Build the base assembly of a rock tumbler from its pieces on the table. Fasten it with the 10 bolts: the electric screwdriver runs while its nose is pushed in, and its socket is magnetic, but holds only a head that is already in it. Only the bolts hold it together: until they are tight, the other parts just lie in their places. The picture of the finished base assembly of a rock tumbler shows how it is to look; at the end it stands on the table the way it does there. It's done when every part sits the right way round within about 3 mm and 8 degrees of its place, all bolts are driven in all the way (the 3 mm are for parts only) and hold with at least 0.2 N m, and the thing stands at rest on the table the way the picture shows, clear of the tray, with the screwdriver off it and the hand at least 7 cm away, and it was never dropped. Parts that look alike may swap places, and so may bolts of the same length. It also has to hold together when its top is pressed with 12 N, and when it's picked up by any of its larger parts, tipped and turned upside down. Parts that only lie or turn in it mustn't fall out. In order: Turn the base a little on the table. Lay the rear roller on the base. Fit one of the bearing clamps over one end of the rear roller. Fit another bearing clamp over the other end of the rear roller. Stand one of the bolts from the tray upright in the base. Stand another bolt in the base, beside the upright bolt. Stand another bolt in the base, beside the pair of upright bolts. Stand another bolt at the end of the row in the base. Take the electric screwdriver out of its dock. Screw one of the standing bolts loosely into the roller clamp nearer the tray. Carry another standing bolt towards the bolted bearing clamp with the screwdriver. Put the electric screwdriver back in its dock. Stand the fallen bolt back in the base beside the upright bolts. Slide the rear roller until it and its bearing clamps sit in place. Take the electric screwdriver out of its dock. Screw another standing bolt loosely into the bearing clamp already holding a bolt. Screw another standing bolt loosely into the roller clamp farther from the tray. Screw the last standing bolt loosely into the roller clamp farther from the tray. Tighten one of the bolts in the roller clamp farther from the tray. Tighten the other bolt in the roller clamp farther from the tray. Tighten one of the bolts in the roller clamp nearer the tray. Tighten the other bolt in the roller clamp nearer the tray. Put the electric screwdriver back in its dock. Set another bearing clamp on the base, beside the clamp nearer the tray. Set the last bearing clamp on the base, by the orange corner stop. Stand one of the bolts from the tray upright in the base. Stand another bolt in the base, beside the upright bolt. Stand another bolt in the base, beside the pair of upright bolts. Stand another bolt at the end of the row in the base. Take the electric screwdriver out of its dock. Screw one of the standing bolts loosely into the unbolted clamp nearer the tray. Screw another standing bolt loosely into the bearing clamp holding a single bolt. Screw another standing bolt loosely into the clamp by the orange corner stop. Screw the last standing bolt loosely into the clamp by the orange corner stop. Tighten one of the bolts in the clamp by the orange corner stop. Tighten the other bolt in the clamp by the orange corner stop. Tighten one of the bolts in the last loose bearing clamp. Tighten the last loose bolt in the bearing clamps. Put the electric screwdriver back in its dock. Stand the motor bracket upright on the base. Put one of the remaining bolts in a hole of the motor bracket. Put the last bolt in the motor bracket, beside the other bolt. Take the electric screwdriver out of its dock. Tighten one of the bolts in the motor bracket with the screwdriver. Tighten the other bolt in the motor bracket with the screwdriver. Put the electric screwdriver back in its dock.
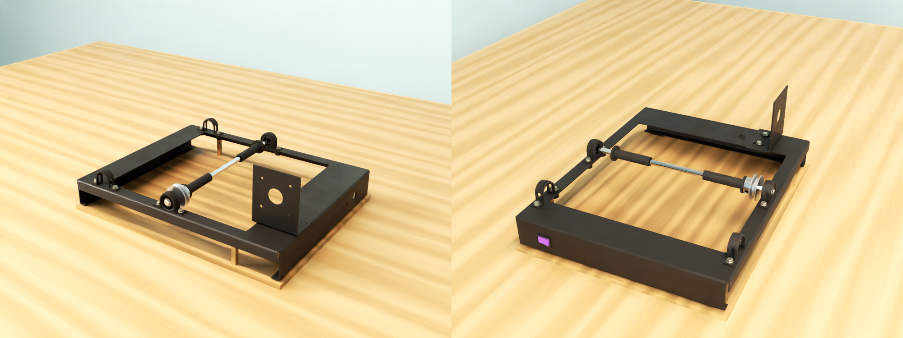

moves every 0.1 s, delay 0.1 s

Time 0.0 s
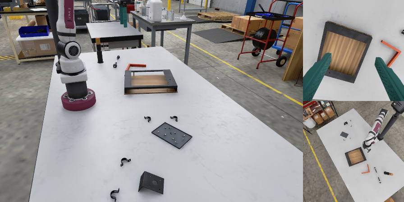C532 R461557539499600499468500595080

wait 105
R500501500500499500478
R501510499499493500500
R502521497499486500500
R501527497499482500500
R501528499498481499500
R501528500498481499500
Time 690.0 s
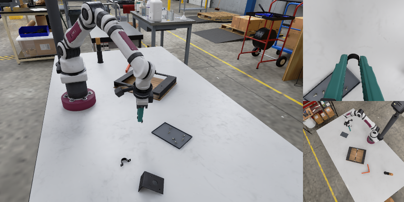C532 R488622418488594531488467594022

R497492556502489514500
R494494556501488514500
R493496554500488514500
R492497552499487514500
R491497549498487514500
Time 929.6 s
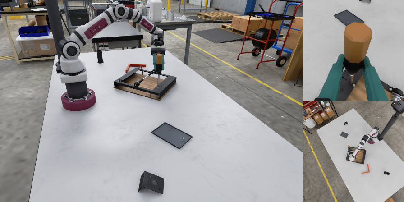C532 R510605500504556417400500496030

R500501500
hold
hold
hold
hold
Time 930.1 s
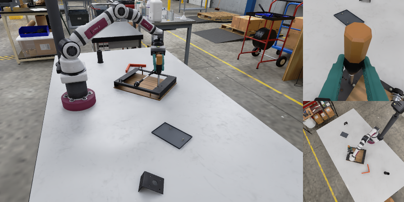C532 R510605500504555417400500496030

R501500500
hold
R499501501
hold
R499500500
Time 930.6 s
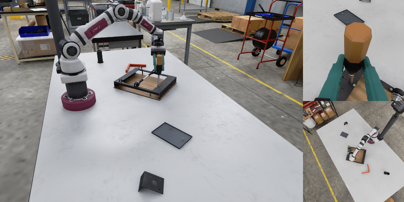C532 R510606500504555417400500496030

hold
R500499499
R500500499
hold
R501501500499500500500
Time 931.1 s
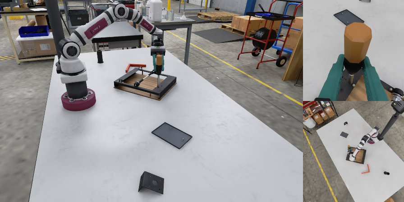C532 R510606500504556417400500496030

hold
R500501500
hold
R500500500
hold
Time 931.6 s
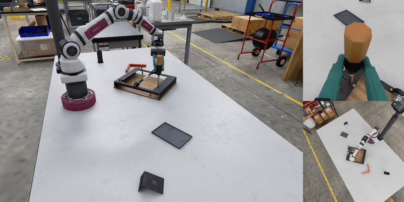C532 R510606500504555416400500496030

hold
hold
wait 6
R500500500
R500499500
R500497500
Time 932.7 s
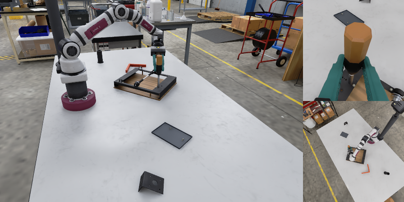C532 R510606500504555416400500496030

R500494500
R500492500
R500489500
R500486500
R500481500
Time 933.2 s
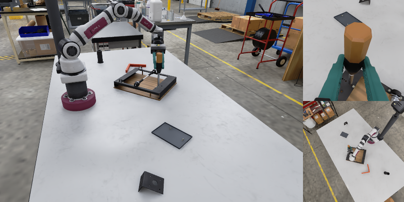C532 R510602500504555417400500496030

R500481500
R500488500
hold
hold
hold
hold
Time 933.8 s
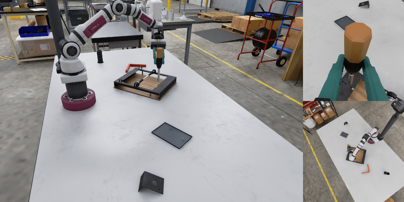C532 R510596500504555417400500496030

hold
hold
hold
hold
hold
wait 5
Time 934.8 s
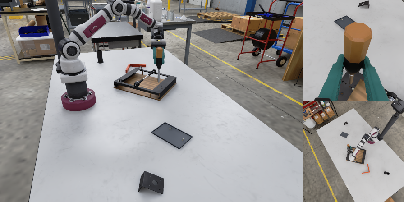C532 R510596500504555417400500496030

hold
hold
hold
hold
hold
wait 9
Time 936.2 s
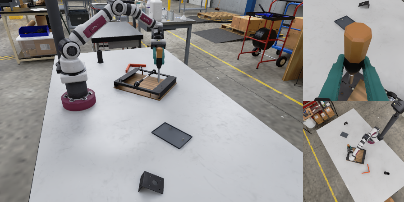C532 R510596500504555417400500496030

hold
hold
R497497509499498500500
R492494522498495501500
R488492531498492502500
R487493534497490503500
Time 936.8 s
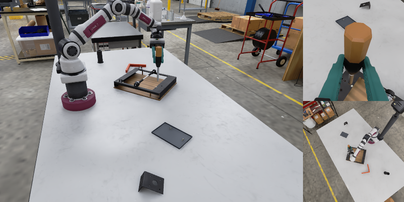C532 R509595503505554416400500494030

R485495538497489503500
R483497542497489503500
R480499543497489502500
R479500542498489501500
R479500542499490501500
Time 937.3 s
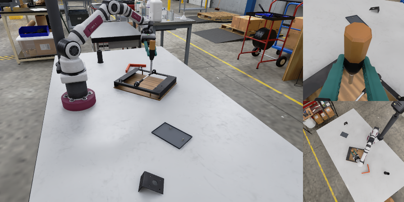C532 R500593525521550416404494473030

R479499544500491500500
R480500544501491500500
R480501543501491499500
R480504541502492499500
R481507539504493499500
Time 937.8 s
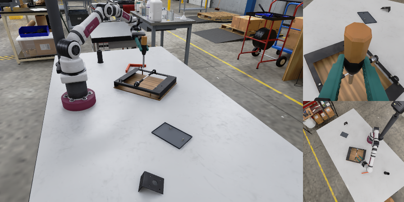C532 R488593548535550421410494457030

R484508535504495499500
R487508530504496499500
R490507524504496499500
R492506519503497499500
R495504512502498500500
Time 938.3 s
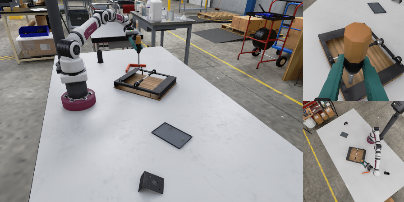C532 R480597565543554428415499448030

R498501505
hold
hold
hold
hold
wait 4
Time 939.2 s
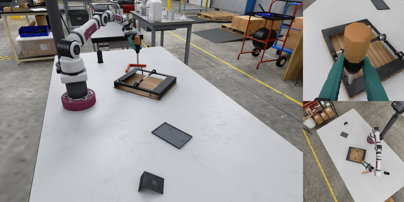C532 R479598568544555430415500447030

hold
hold
hold
hold
hold
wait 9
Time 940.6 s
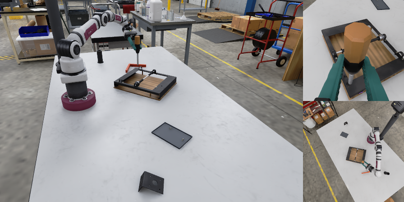C532 R479598568544555430415500447030

hold
hold
hold
hold
hold
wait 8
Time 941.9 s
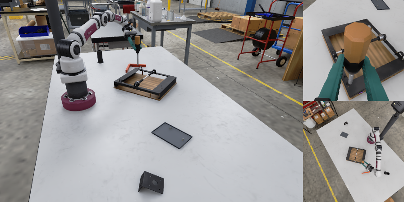C532 R479598568544555430415500447030

hold
hold
hold
hold
hold
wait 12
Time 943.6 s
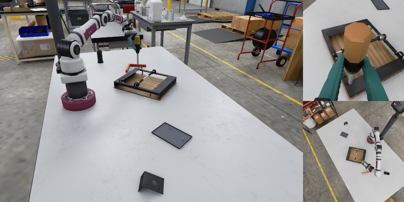C532 R479598568544555430415500447030

hold
hold
hold
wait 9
R500501500
R500505501
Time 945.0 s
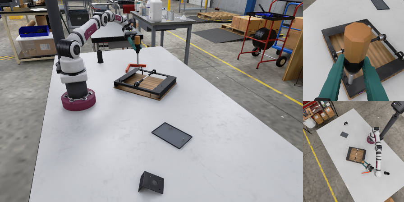C532 R479598568544555430415500447030

R501508501
R501508501
R501506501
R500504501
R500503501
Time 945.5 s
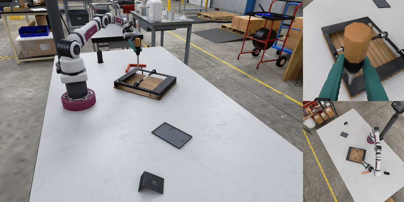C532 R479602569544555429415500447030

hold
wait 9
R500500500
R501501500
R501501500
R500502500
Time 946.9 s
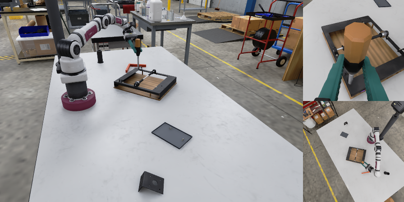C532 R480603569544555430415500447030

R500502500
hold
hold
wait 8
R500500500
R500501500
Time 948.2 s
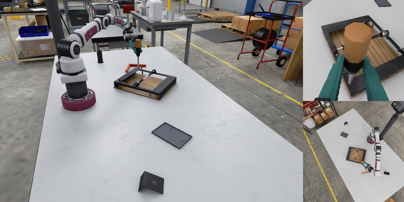C532 R480603569544555430415500447030

hold
hold
R499500500
hold
R500500500
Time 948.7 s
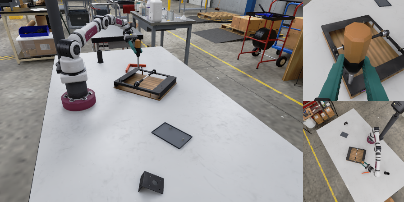C532 R479604569544555430415500447030

R500500500
hold
R500500500
R500501500
R499501499
hold
R498500499
R499501500
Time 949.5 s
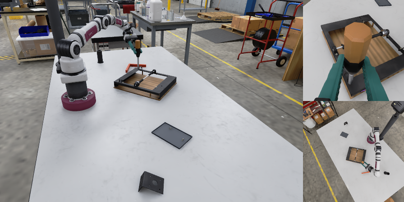C532 R479605569544555430415500447030

R499501501
hold
R500500502
R501500502
R502501501
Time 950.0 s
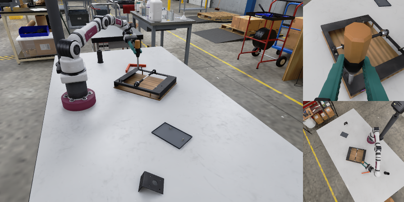C532 R479605569545555429415500447030

hold
R501500500
R501500499500500499500
hold
R501500498
